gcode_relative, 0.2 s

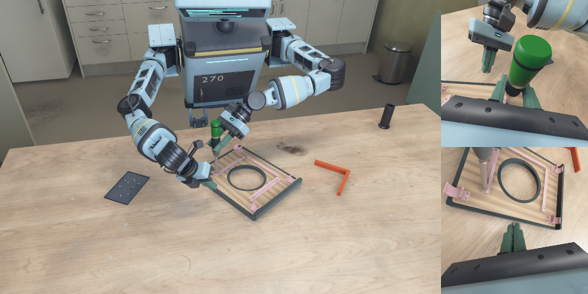R 634 -144 71, -14 57 -81, 51 74 44, 2. L 524 -117 152, 35 -75 -56, -91 -42 0, 31. Base. Camera 1480 -264 876, -79 14 -60, 18 98 -1

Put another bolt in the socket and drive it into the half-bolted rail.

T1 G91 G1 X-1.4 Y35.8 Z1.9 A0.4 B10.6 C-12.5 S0.1
T2 G91 G1 X0.0 Y0.0 Z0.0 A0.0 B0.0 C0.0 S0.0
